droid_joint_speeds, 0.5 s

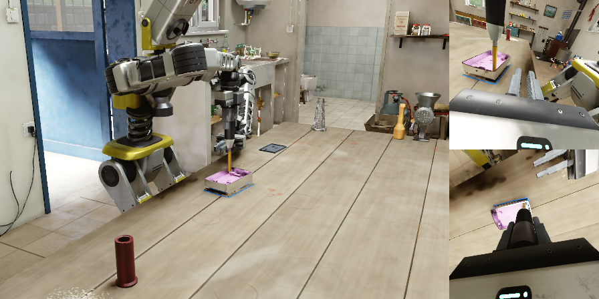R joints 105 14 -95 114 -77 83 -73, 312 14 204, 1 1 -100, 15 99 1, 36. L joints 56 69 -115 118 11 41 -156, 232 91 86, 0 -100 -6, -100 0 -1, 14. Torso joints 375. Base. Camera 967 -1302 553, -44 85 -29, 89 46 1

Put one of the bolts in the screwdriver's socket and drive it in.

[-0.02, 0.00, -0.02, 0.01, -0.03, -0.02, 0.00, 0.76, 0.00, 0.00, 0.00, 0.00, 0.00, 0.00, 0.00, 0.87, 0.000, 0.000, 0.000, 0.000]
